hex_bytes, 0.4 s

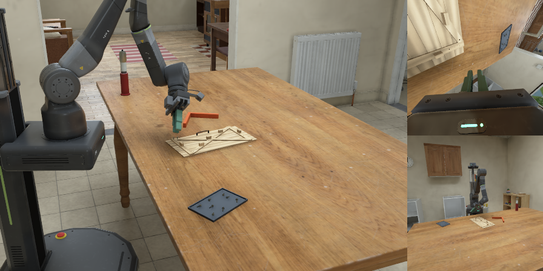R -88 562 1381, 2 65 -76, 44 -68 -58, 10. Base. Camera 1420, 0 39 92, 100 0 0

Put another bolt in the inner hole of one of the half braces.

828A75A59A3968DC6EE84800800800
